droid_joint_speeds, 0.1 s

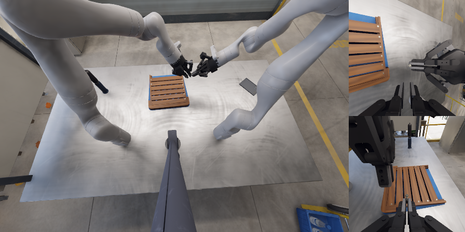R joints -18 23 -9 121 -53 61 135, 402 -167 216, 0 75 -66, 100 -3 -3, 2. L joints 42 20 0 102 -37 42 -17, 367 -108 253, 0 -53 -85, 0 -85 53, 12. Camera -104 -3 800, 36 -2 -93, -6 -100 0

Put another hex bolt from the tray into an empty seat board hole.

[0.02, -0.01, -0.04, 0.01, -0.03, -0.03, 0.05, 0.99, 0.00, 0.00, 0.00, 0.00, 0.00, 0.00, 0.00, 0.86]
